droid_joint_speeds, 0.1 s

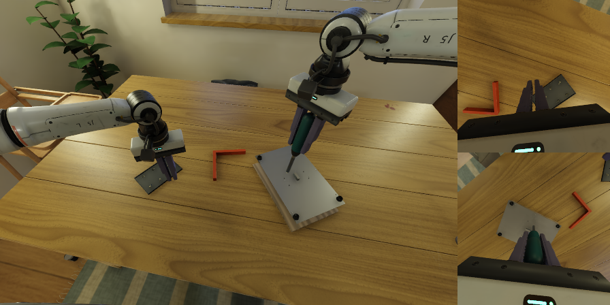R joints 110 34 -112 92 -73 79 -77, 495 -172 985, 0 0 -100, 76 65 0, 31. L joints 80 40 -95 93 -97 79 -108, 477 198 842, -2 -1 -100, -31 95 0, 7. Torso joints 384. Base. Camera 148 3 1350, 65 2 -76, 4 -100 0

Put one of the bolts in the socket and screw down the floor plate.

[0.00, 0.00, 0.00, 0.00, 0.00, 0.00, 0.00, 1.00, 0.03, 0.36, -0.06, 0.28, -0.32, -0.22, -0.54, 0.93, 0.000, 0.000, 0.000, 0.00]
